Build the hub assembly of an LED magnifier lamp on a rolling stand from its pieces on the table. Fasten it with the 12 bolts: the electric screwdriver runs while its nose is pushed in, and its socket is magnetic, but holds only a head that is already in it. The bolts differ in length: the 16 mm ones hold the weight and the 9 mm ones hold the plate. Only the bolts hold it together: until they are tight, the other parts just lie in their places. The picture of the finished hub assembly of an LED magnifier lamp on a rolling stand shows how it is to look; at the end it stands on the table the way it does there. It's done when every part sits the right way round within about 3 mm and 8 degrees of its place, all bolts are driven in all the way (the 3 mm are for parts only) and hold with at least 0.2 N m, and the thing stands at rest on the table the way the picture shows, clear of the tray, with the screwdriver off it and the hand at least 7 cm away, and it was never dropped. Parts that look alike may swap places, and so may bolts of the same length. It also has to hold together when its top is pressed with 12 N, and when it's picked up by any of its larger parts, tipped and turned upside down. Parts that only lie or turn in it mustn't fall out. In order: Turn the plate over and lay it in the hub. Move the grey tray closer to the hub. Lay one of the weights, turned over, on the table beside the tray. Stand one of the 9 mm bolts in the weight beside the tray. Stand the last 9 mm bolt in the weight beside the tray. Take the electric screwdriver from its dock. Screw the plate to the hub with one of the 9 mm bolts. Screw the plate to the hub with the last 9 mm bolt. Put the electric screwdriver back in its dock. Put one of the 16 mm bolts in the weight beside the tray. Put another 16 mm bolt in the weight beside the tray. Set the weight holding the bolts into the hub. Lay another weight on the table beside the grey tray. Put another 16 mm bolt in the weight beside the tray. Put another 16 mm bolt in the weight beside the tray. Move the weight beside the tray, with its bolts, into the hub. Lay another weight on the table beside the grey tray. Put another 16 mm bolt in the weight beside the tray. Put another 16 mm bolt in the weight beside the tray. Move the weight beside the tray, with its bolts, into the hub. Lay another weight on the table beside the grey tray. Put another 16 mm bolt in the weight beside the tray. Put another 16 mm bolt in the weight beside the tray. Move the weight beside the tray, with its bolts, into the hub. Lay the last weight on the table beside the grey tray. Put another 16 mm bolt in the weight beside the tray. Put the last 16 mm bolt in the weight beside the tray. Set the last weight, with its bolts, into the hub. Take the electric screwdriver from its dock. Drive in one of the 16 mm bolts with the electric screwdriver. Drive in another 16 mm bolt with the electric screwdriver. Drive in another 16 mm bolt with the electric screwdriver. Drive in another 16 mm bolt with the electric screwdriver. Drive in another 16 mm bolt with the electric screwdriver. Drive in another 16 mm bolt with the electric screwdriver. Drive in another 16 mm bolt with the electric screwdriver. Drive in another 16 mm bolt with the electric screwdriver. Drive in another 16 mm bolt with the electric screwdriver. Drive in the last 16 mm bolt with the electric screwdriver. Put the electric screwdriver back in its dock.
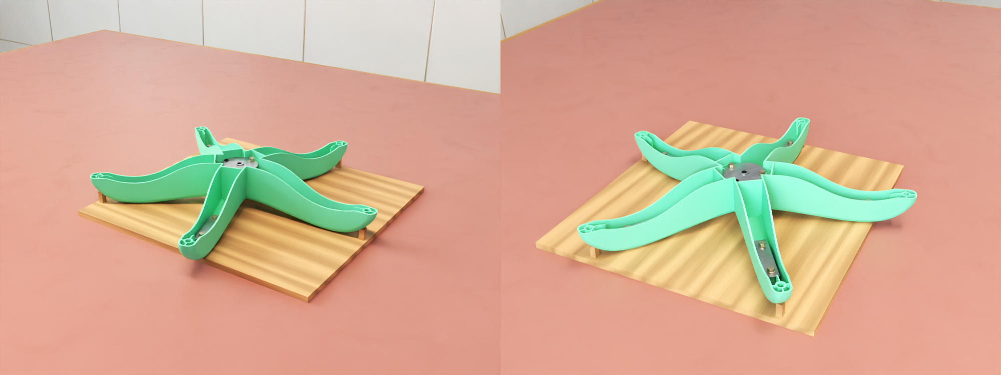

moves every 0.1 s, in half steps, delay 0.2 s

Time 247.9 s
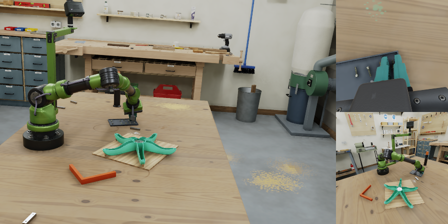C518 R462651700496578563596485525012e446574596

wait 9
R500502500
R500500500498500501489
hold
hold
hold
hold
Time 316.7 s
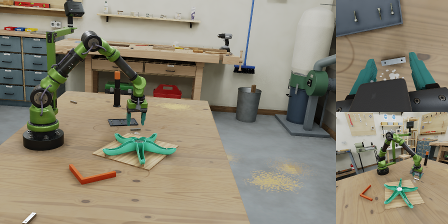C518 R469646666494597521595499530062e423541620

R488484561534496499460
R487486572542496499473
R488494567540498500500
R489502556533500500500
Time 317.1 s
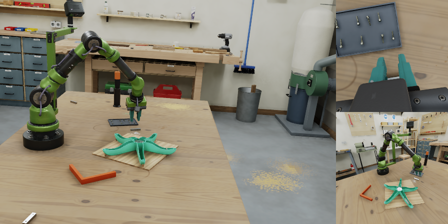C518 R466643680494589546595490531015e425542614

R493510540523500500500
R495516524514500502500
R497516512508500501500
R500514503
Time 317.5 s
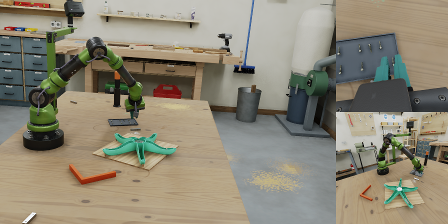C518 R465644689494580560595485529013e430547609

hold
R497504500
hold
R500500500
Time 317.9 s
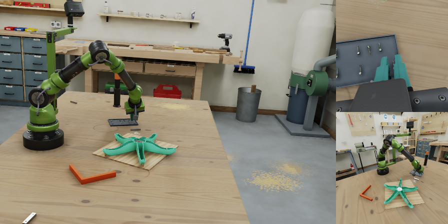C518 R465647690494578562595485529013e433550608

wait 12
R500502500
R502504499
R503508500
R504512499
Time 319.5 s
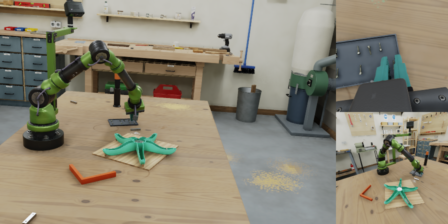C518 R464647690493578562595485529013e433550608

R503512500
R503512500
R501510502
R501508502
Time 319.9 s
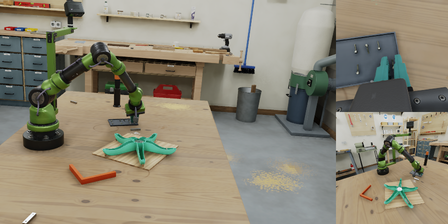C518 R465650690493578562595485529013e435552608

hold
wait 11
R500500500500500500488
hold
hold
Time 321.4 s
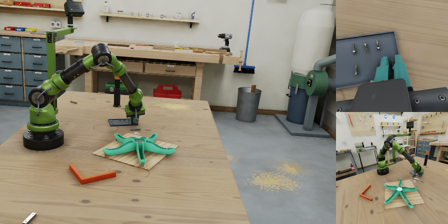C518 R465651690493578562595485529013e436553608

hold
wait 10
R500498500
R500494500
R500488500
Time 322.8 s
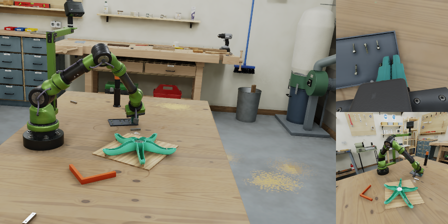C518 R465651690493578562595485529006e436553608

R502480499497500500500
R502472499493500498500
R501470494486500495500
R504474489477500492500
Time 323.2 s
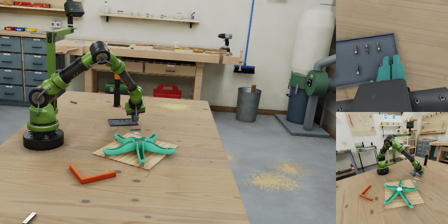C518 R465647690494579561595485529006e434551608

R506482485466500491500
R507488482457500490500
R508492481453502488500
R510494480453502488500
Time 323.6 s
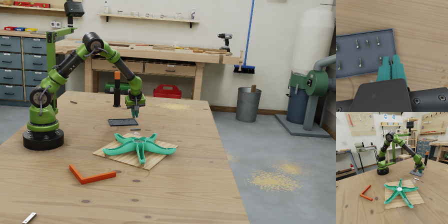C518 R466642687499590543594486532006e425542618

R509496478453502488500
R509498478452504489500
R509500478452504489500
R509502478452504489500
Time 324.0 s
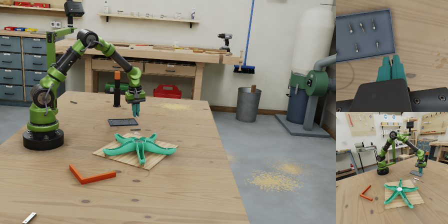C518 R468641683508599509593489535006e416540633

R507504480452504489500
R507504480452504489500
R507504480453506490500
R507508480453506490500e504554555
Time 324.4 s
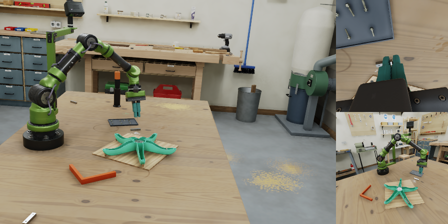C518 R470641678516595472594495535006e412546647

R507512482457506490500e514556542
R504516485464506492500e518554531
R502520489474504495500
R502522493483502498500e512536516
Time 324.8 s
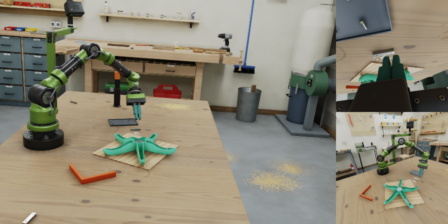C518 R472643674520579442595498531006e413557658

R500518497492502499500
R502514499
hold
R500502500
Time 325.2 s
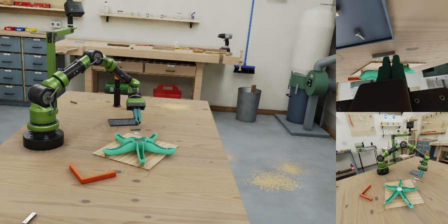C518 R472647673520571433596500529006e416565662

hold
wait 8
R500500497
R502502493
R503504488
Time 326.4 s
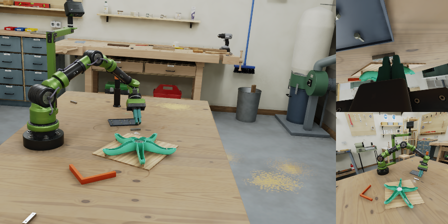C518 R472647673520571433596500529006e416565662

R504504482
R504506479
R504508485
R501510492
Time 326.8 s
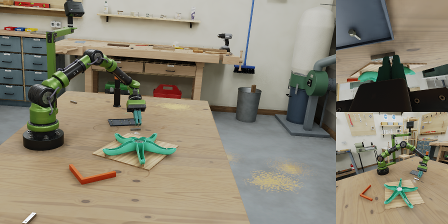C518 R473648669521571433596500529006e416564661

R501510494
R500508497
R500506500
hold
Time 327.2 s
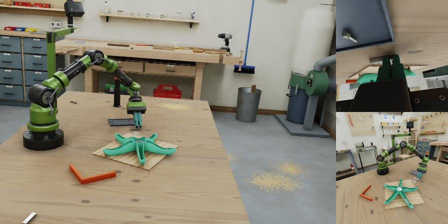C518 R473650667520571433596500529006e417564661

hold
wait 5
R500502500
R500504500500500500514
R500502500500500500506
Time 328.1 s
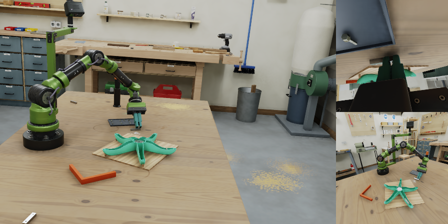C518 R473651667520571433596500529006e417565661

hold
hold
hold
hold
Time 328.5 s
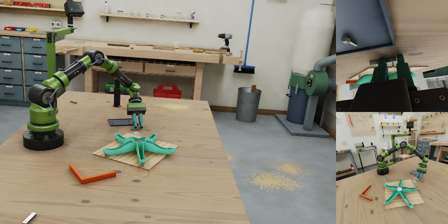C518 R473651667520571433596500529020e418565661

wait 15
R500496500
R500492500
R500484503
R498474504503500500500
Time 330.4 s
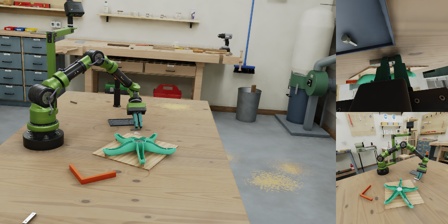C518 R473651667520571433596500529012e417565661

R496470508512498503500
R491474514520498507500
R487482522530498510500
R484490529540498513500
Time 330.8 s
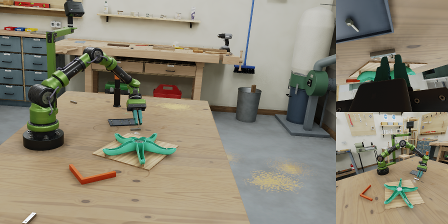C518 R473646668520574436595500530012e416560658

R482496533544498515500
R482498536546498515500
R480498537546498515500
R480498537546498515500
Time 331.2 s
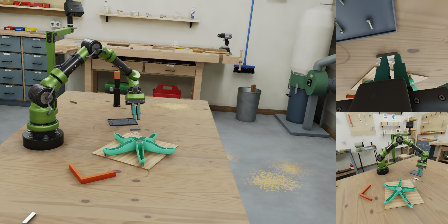C518 R469644676512592463595500532012e418549646

R480498537548498517500
R480496537548496517500
R479496538546496518500
R480496537546498518500
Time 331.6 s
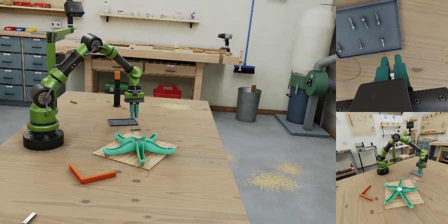C518 R464643684501600499594500533012e421544634

R480498537546498518500
R479498536546498518500
R480502533542498516500
R484508529538498514500
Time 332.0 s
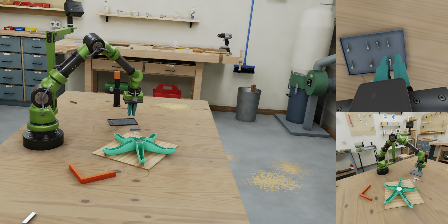C518 R460642691489595529594500535012e425545625

R488514521528498511500
R491518512518498507500
R495518506510498503500
R500516503504500502500
